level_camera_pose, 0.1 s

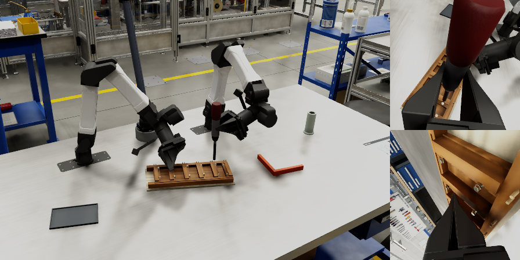R -72 828 1232, 47 57 -67, -20 81 55, 0. L 93 676 1285, -81 37 -45, -48 1 88, 29. Camera 873, 1 48 88, 100 -2 0
R482707558547557433480581555000 L523669571419537455452501588029

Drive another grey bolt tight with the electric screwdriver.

R482707558547558433480581555000 L524671571419537456452501588019
